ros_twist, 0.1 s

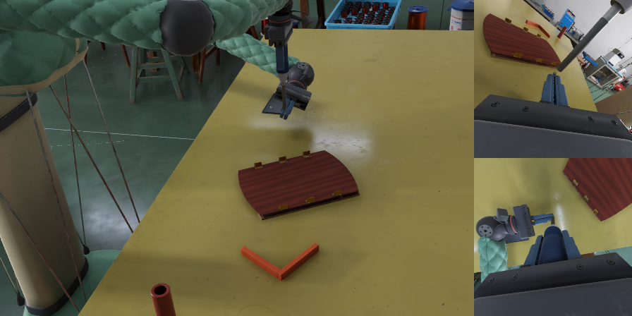R 700 282 1025, 0 0 -100, 0 -100 0, 36. L 697 293 847, -8 -98 -20, -93 0 37, 2. Camera 1040 -1172 1655, -28 80 -54, 96 28 -9

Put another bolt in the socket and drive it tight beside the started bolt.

right_twist: {linear: {x: 0.000, y: -0.001, z: 0.000}, angular: {x: 0.00, y: 0.00, z: 0.00}}
right_gripper: {position: 0.000}
left_twist: {linear: {x: -0.004, y: 0.004, z: 0.030}, angular: {x: 0.00, y: 0.00, z: 0.00}}
left_gripper: {position: 0.000}
